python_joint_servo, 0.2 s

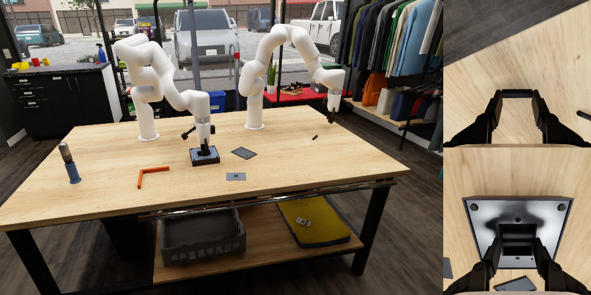R joints 1 19 41 131 -20 37 144, 396 -25 54, 0 0 -100, -100 -5 0, 53. L joints -36 17 -38 129 17 38 -18, 183 773 67, -1 0 -100, 93 -38 0, 48. Camera 1522 -112 629, -88 14 -45, 17 98 -4
right.servo_j([0.018, 0.323, 0.711, 2.285, -0.344, 0.646, 2.513])
right.gripper.move(0.053)
left.servo_j([-0.635, 0.296, -0.668, 2.258, 0.290, 0.672, -0.320])
left.gripper.move(0.048)

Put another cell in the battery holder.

right.servo_j([0.001, 0.288, 0.734, 2.285, -0.303, 0.671, 2.486])
left.servo_j([-0.605, 0.264, -0.681, 2.273, 0.260, 0.682, -0.273])
left.gripper.move(0.044)
